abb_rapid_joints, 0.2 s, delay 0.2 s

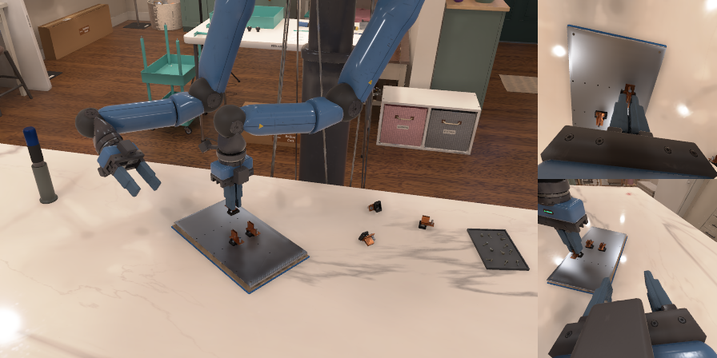R joints 43 15 81 61 -107 -111, 496 -352 138, 40 78 -48, 91 -30 27, 58. L joints -48 25 75 0 -100 102, 418 -158 72, 0 -1 -100, -82 58 0, 8. Torso joints 688. Camera 1369 166 747, -83 -20 -52, -24 97 0
T_ROB_R: MoveAbsJ [43.5,15.2,80.5,61.4,-107.0,-111.1], vmax, fine, tool0;
T_ROB_R: g_MoveTo 58.1;
T_ROB_L: MoveAbsJ [-47.7,24.6,75.1,0.2,-99.9,102.5], vmax, fine, tool0;
T_ROB_L: g_MoveTo 7.9;
Set_torso [688.1];

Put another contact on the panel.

T_ROB_L: MoveAbsJ [-47.8,24.5,71.5,0.2,-96.2,102.5], vmax, fine, tool0;
T_ROB_L: g_MoveTo 5.5;
